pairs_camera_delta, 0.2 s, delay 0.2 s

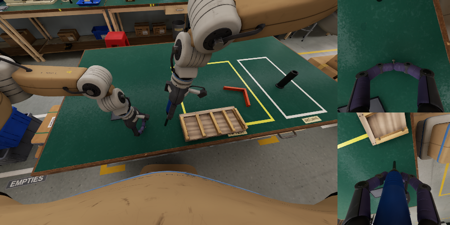R 7 -7 440, -19 55 82, -17 80 -57, 24, tips 0 -20 146, 0 21 146. L -125 75 565, 25 49 83, -15 87 -47, 0, tips 0 7 129, 0 -6 130. Base. Head 0 57. Camera 532, 0 -54 -84

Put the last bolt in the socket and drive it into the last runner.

R: position x=+0 y=+0 z=-1 grip=-15 thumb thumb_x=+0 thumb_y=+27 thumb_z=-13 index index_x=+0 index_y=-39 index_z=-22 | L: position x=+24 y=+2 z=+0 rotation rx=+0.6 ry=+10.4 rz=-11.2 thumb thumb_x=+0 thumb_y=-3 thumb_z=-1 index index_x=+0 index_y=+5 index_z=-3
